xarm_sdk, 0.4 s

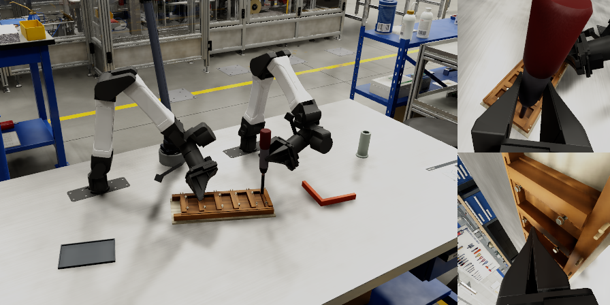R 326 -61 44, 81 6 -58, -58 12 -80, 0. L 383 141 167, 7 -92 -38, -100 -7 0, 29. Camera 1417 -640 873, -75 47 -48, 52 85 2
right.set_servo_cartesian([326.5, -61.1, 44.3, -125.7, 7.4, -91.1])
right.set_gripper_position(0)
left.set_servo_cartesian([382.9, 140.7, 166.7, -179.8, -67.9, -86.1])
left.set_gripper_position(331)

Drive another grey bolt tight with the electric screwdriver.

right.set_servo_cartesian([326.5, -61.1, 44.2, -125.8, 7.5, -91.1])
left.set_servo_cartesian([382.9, 140.8, 166.9, -179.7, -68.0, -86.2])
left.set_gripper_position(218)
